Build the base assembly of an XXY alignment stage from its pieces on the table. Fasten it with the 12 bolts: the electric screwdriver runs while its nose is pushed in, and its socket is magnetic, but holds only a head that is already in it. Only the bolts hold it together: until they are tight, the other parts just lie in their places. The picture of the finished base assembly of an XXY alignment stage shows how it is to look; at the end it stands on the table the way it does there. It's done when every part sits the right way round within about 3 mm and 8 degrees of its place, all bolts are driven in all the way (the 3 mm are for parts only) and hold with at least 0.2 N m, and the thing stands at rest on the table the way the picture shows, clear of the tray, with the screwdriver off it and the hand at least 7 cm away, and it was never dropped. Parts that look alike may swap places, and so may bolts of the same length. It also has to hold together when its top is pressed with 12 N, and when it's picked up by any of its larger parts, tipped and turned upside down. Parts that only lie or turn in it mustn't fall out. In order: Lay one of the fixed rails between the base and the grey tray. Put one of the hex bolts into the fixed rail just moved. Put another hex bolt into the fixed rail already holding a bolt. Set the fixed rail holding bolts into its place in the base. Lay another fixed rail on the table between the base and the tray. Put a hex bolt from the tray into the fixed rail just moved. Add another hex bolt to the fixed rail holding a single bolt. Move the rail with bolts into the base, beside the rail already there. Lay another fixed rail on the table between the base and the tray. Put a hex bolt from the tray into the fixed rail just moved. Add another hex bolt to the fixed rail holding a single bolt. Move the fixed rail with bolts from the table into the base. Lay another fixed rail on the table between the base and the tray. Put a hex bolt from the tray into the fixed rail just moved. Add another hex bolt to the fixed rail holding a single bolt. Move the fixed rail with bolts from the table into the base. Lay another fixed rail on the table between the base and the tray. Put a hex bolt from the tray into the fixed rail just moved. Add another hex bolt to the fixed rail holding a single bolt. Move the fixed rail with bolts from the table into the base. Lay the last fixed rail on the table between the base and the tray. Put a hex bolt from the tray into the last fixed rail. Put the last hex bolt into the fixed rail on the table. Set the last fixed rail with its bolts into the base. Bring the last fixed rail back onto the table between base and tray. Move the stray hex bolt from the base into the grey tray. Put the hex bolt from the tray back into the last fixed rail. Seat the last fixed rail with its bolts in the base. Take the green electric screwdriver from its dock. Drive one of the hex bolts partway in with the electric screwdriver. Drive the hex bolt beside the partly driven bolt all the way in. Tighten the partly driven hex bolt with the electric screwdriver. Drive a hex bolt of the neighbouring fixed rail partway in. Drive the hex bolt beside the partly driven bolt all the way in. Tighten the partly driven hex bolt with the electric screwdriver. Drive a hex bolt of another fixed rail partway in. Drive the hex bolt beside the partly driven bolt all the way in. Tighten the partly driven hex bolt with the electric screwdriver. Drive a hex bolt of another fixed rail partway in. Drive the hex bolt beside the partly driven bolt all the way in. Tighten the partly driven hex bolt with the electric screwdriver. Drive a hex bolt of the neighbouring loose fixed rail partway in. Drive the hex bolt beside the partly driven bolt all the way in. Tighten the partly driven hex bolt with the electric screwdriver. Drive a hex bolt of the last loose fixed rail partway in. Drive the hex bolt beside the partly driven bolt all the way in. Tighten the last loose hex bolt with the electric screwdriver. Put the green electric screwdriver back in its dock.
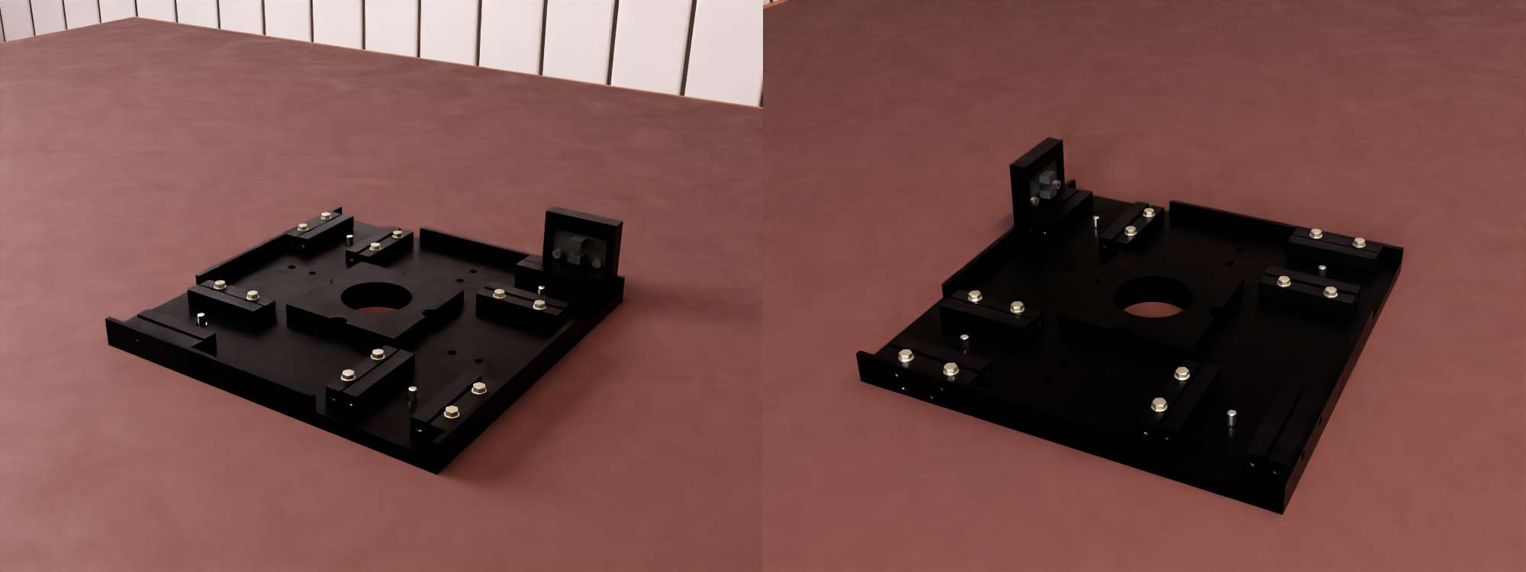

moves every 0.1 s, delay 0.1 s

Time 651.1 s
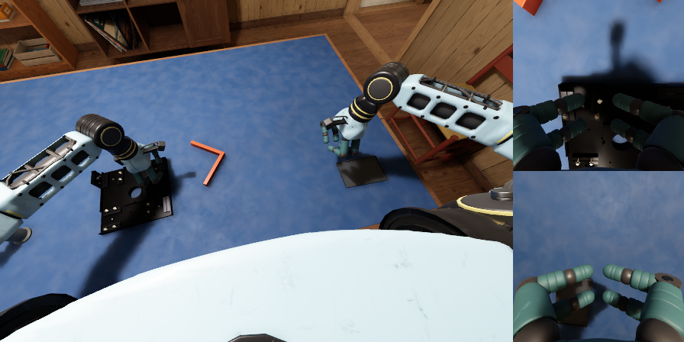C564 R555631336478597493468500595010t519487609i519513609m481513609r481487609e618566282 L419650323511599503529500404031t519524609i519477609m481476609r481523609e385583251

L498508499
L498508499
L499508499
L500507499
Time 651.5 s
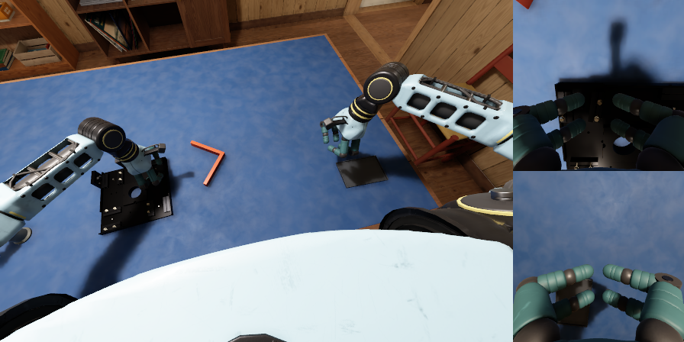C564 R555631336478597493468500595010t519487609i519513609m481513609r481487609e618566283 L419652323511599503529500404031t519524609i519477609m481476609r481523609e385584251

L500507499
L500507499
L500506499
L500504499
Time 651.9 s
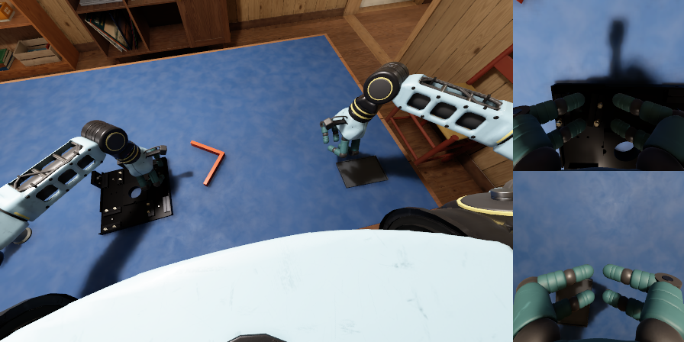C564 R555631336478597493468500595010t519487609i519513609m481513609r481487609e618566282 L419655323511599503528500404031t519524609i519477609m481476609r481523609e386585251

L500502499
L500501498
hold
L500500497
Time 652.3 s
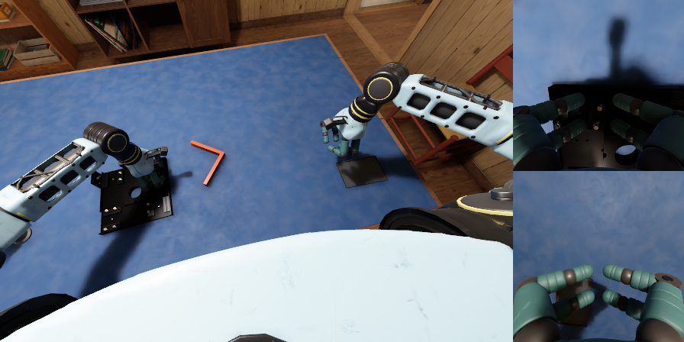C564 R555631336478597493468500595010t519487609i519513609m481513609r481487609e618566282 L419656323511599503529500404031t519524609i519477609m481476609r481523609e386585250

L500499497
L499499497
L499499497
hold
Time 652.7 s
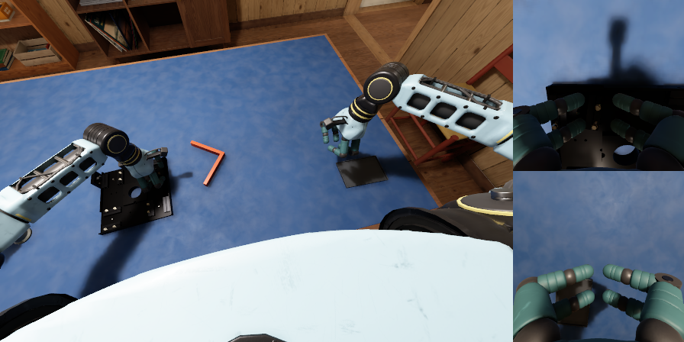C564 R555631336478597493468500595010t519487609i519513609m481513609r481487609e618566282 L419656322511599504529500404031t519524609i519477609m481476609r481523609e386585250

L499500497
hold
L500500497
L500500497
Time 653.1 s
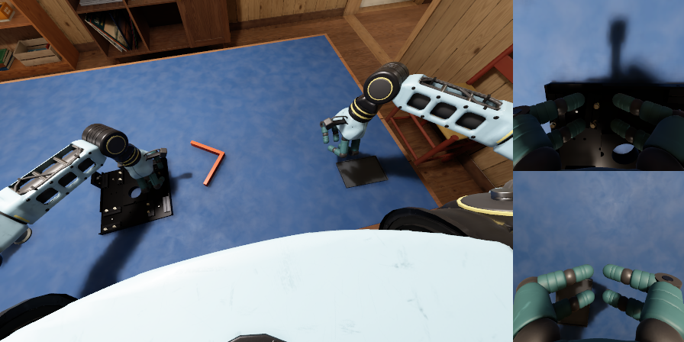C564 R555631336478597493468500595010t519487609i519513609m481513609r481487609e618566282 L418656322511599504529500404031t519524609i519477609m481476609r481523609e385585249

hold
hold
L500499498
hold
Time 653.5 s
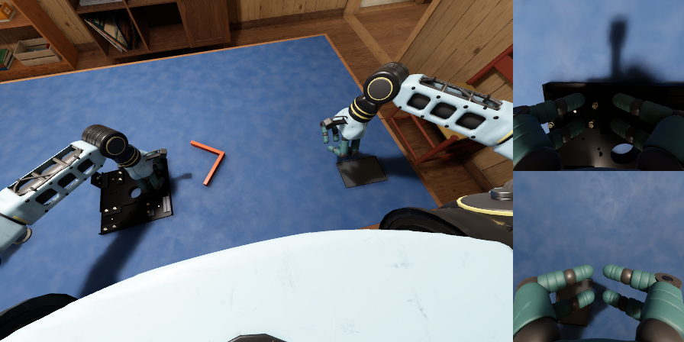C564 R555631336478597493468500595010t519487609i519513609m481513609r481487609e618566283 L418656321511599504529500404031t519524609i519477609m481476609r481523609e385585249

hold
hold
hold
hold
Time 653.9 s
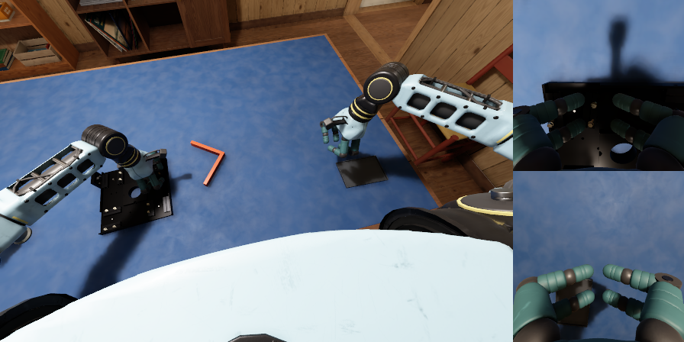C564 R555631336478597493468500595010t519487609i519513609m481513609r481487609e618566283 L418656321511599503528500404031t519524609i519477609m481476609r481523609e385585249

hold
hold
hold
hold
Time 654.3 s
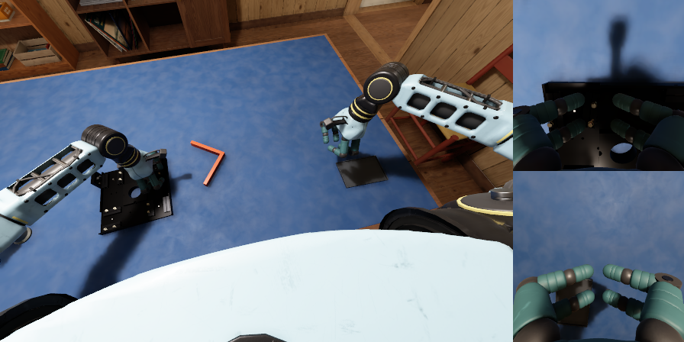C564 R555631336478597493468500595010t519487609i519513609m481513609r481487609e618566282 L418656321511599504529500404031t519524609i519477609m481476609r481523609e385585249

hold
hold
hold
hold
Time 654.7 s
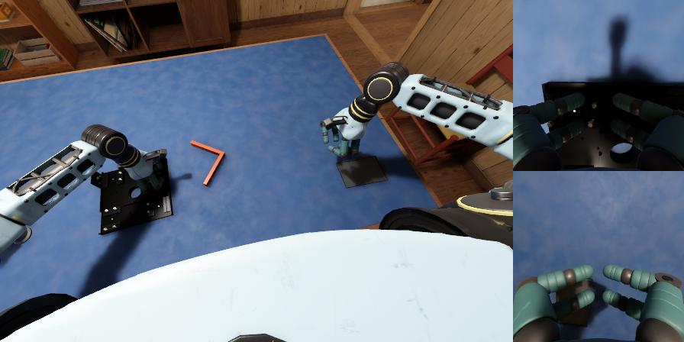C564 R555631336478597493468500595010t519487609i519513609m481513609r481487609e618566283 L418656321511599503529500404031t519524609i519477609m481476609r481523609e385585249

hold
hold
hold
hold
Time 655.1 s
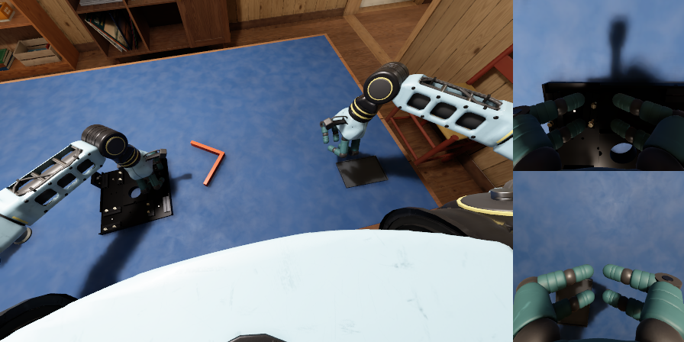C564 R555631336478597493468500595010t519487609i519513609m481513609r481487609e618566283 L418656321511599504528500404031t519524609i519477609m481476609r481523609e385585249

hold
hold
hold
hold
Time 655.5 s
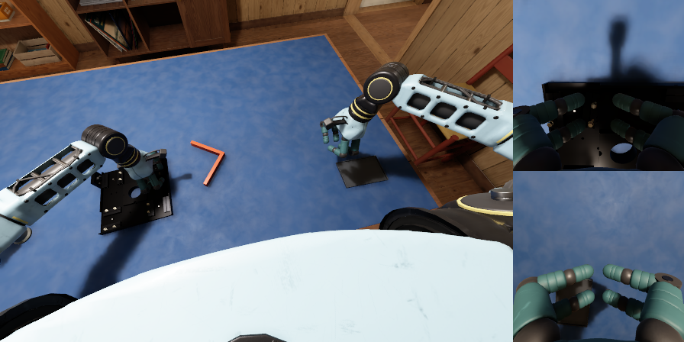C564 R555631336478597493468500595010t519487609i519513609m481513609r481487609e618566283 L418656321511599504529500404031t519524609i519477609m481476609r481523609e385585249

hold
hold
hold
hold
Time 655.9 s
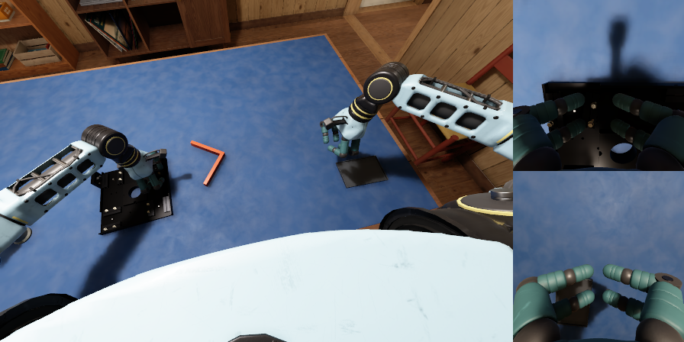C564 R555631336478597493468500595010t519487609i519513609m481513609r481487609e618566283 L418656321511599503529500404031t519524609i519477609m481476609r481523609e385585249

hold
hold
hold
hold
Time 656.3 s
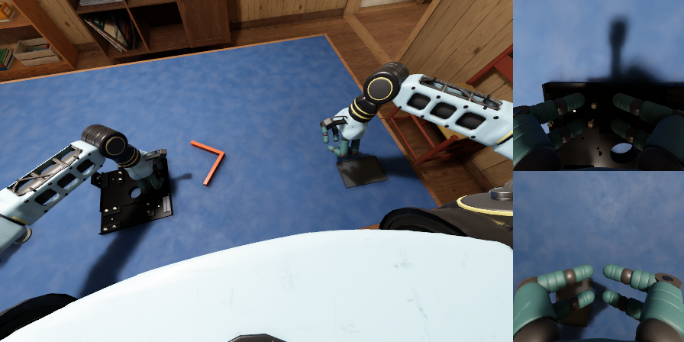C564 R555631336478597493468500595010t519487609i519513609m481513609r481487609e618566283 L418656321511599504529500404031t519524609i519477609m481476609r481523609e385585249

hold
hold
hold
hold
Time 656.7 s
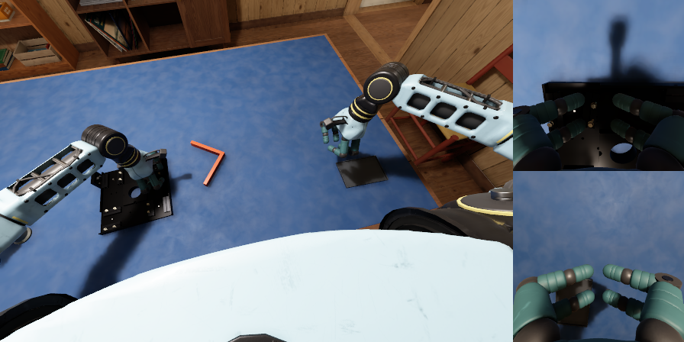C564 R555631336478597493468500595010t519487609i519513609m481513609r481487609e618566283 L418656321511599503529500404031t519524609i519477609m481476609r481523609e385585249

hold
hold
hold
hold
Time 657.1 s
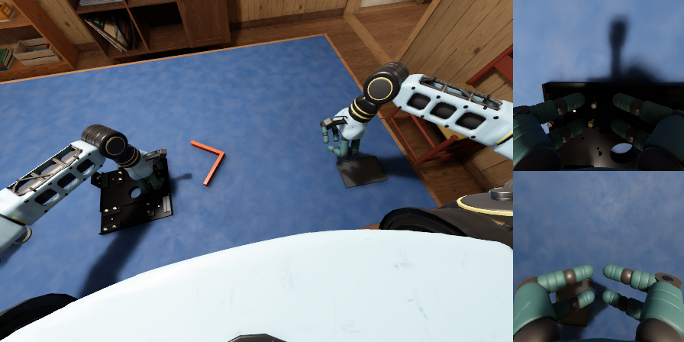C564 R555631336478597493468500595010t519487609i519513609m481513609r481487609e618566283 L418656321511599503529500404031t519524609i519477609m481476609r481523609e385585249

hold
hold
hold
hold
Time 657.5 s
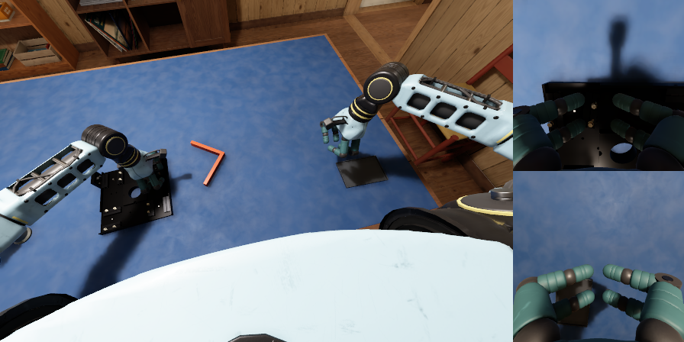C564 R555631336478597493468500595010t519487609i519513609m481513609r481487609e618566283 L418656321511599503529500404031t519524609i519477609m481476609r481523609e385585249

hold
hold
hold
hold
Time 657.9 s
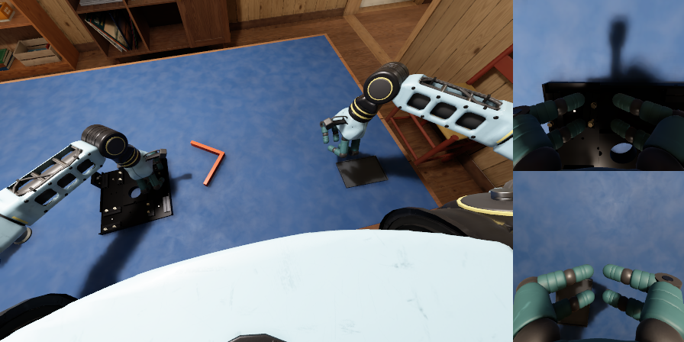C564 R555631336478597493468500595010t519487609i519513609m481513609r481487609e618566283 L418656321511599504529500404031t519524609i519477609m481476609r481523609e385585249

hold
hold
hold
hold
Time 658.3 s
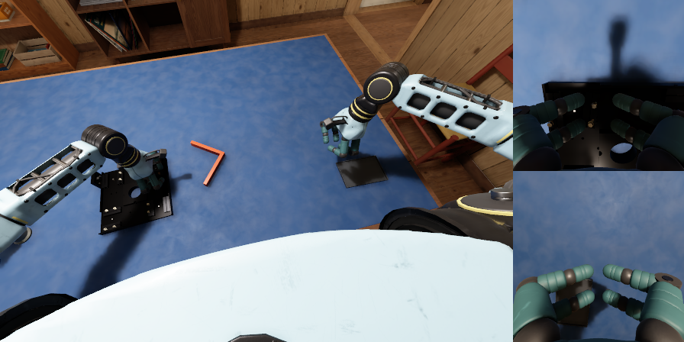C564 R555631336478597493468500595010t519487609i519513609m481513609r481487609e618566283 L418656321511599504529500404031t519524609i519477609m481476609r481523609e385585249

hold
hold
hold
hold
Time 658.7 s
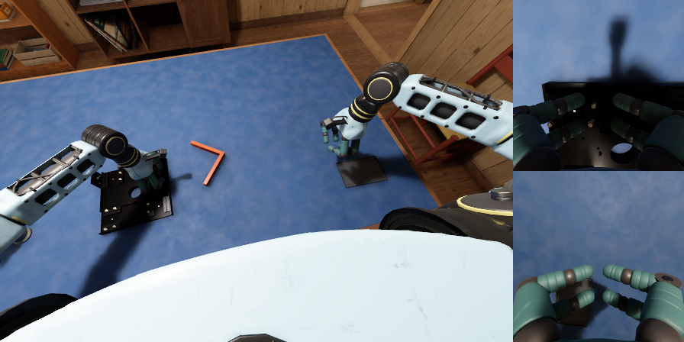C564 R555631336478597493468500595010t519487609i519513609m481513609r481487609e618566283 L418656321511599503529500404031t519524609i519477609m481476609r481523609e385585249

hold
hold
hold
hold
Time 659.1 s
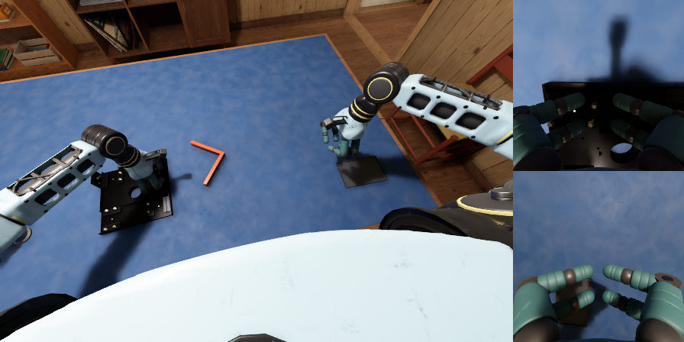C564 R555631336478597493468500595010t519487609i519513609m481513609r481487609e618566283 L418655321511599504528500404031t519524609i519477609m481476609r481523609e385585249

hold
hold
hold
hold
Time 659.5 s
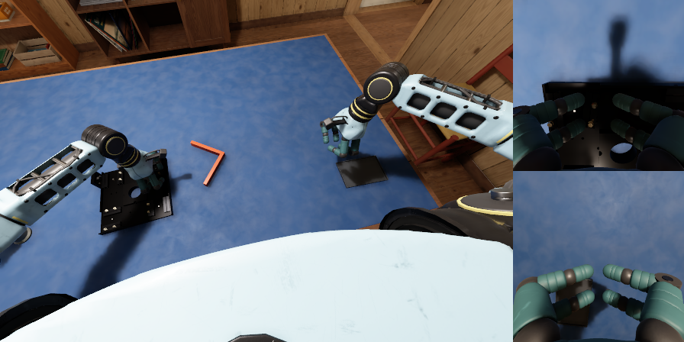C564 R555631336478597493468500595010t519487609i519513609m481513609r481487609e618566283 L418656321511599504528500404031t519524609i519477609m481476609r481523609e385585249

hold
hold
hold
hold
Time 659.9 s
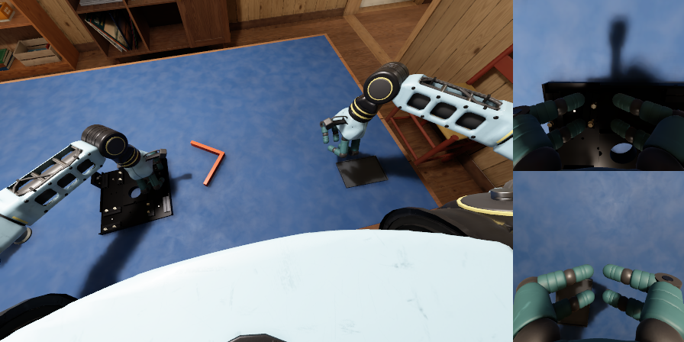C564 R555631336478597493468500595010t519487609i519513609m481513609r481487609e618566282 L418656321511599504528500404031t519524609i519477609m481476609r481523609e385585249

hold
hold
hold
hold
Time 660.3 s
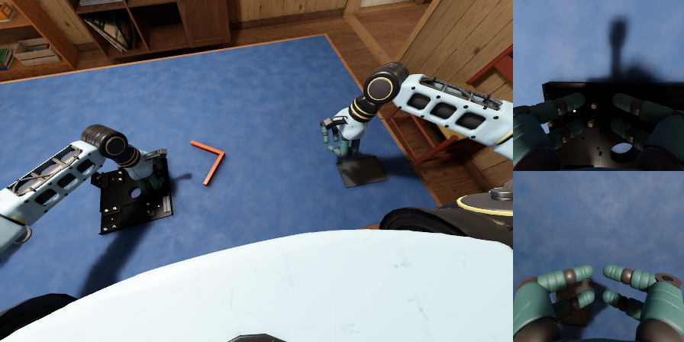C564 R555631336478597493468500595010t519487609i519513609m481513609r481487609e618566283 L418656321511599504529500404031t519524609i519477609m481476609r481523609e385585249

hold
hold
hold
hold
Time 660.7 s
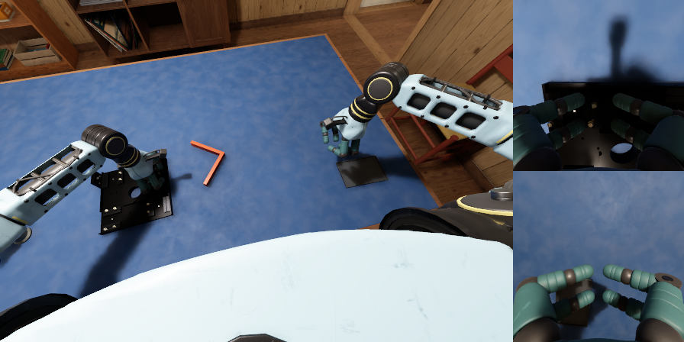C564 R555631336478597493468500595010t519487609i519513609m481513609r481487609e618566283 L418656321511599503529500404031t519524609i519477609m481476609r481523609e385585249

hold
hold
hold
hold
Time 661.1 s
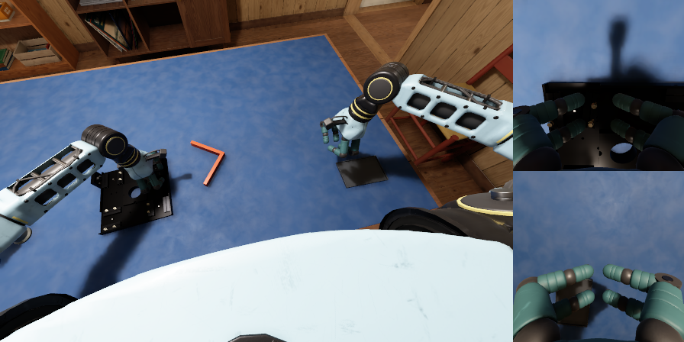C564 R555631336478597493468500595010t519487609i519513609m481513609r481487609e618566283 L418655321511599504528500404031t519524609i519477609m481476609r481523609e385585249

hold
hold
hold
hold
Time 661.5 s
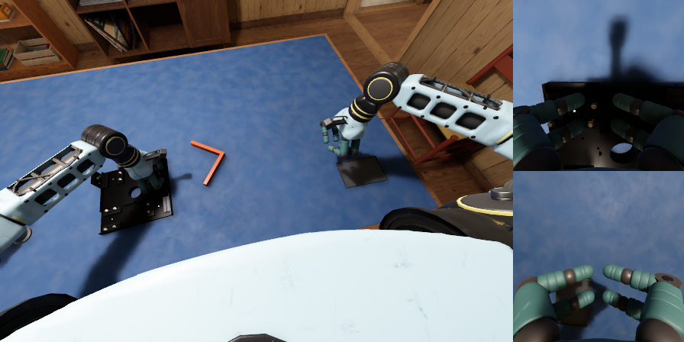C564 R555631336478597493468500595010t519487609i519513609m481513609r481487609e618566283 L418656321511599504528500404031t519524609i519477609m481476609r481523609e385585249

hold
hold
hold
hold
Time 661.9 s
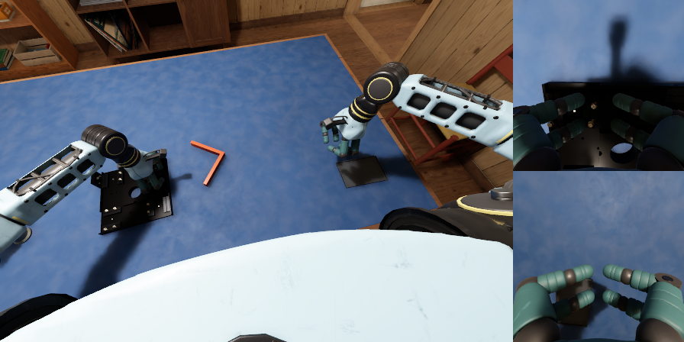C564 R555631336478597493468500595010t519487609i519513609m481513609r481487609e618566283 L418656321511599504528500404031t519524609i519477609m481476609r481523609e385585249

hold
hold
hold
hold
